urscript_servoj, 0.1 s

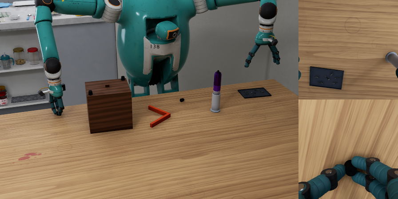R joints 73 104 -116 104 -83 36 -13, 256 -557 779, 0 0 -100, -93 -36 0, 7, tips 0 -12 146, 12 13 147, -12 12 146. L joints 97 79 -86 90 -76 84 -59, 491 361 1012, 0 1 -100, 0 -100 -1, 126, tips 0 75 145, 12 -74 147, -12 -74 147. Torso joints 482. Base. Camera 1937 -558 1650, -86 23 -45, 26 96 -1
servoj([1.2747, 1.8093, -2.0308, 1.8166, -1.4514, 0.6262, -0.2267]) # right
rq_move(241) # right
set_thumb([0.000, -0.012, 0.146]) # right
set_index([0.012, 0.013, 0.147]) # right
set_middle([-0.012, 0.012, 0.146]) # right
servoj([1.6843, 1.3708, -1.5028, 1.5700, -1.3261, 1.4656, -1.0371]) # left
rq_move(0) # left
set_thumb([0.000, 0.075, 0.145]) # left
set_index([0.012, -0.074, 0.147]) # left
set_middle([-0.012, -0.074, 0.147]) # left
set_torso([0.482])
set_base([0.000, 0.000, 0.0000])

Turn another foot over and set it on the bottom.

servoj([1.2799, 1.8201, -2.0253, 1.8235, -1.4506, 0.6378, -0.2294]) # right
rq_move(255) # right
set_thumb([0.000, -0.007, 0.144]) # right
set_index([0.012, 0.009, 0.145]) # right
set_middle([-0.012, 0.009, 0.145]) # right
servoj([1.6837, 1.3728, -1.5024, 1.5719, -1.3257, 1.4629, -1.0332]) # left
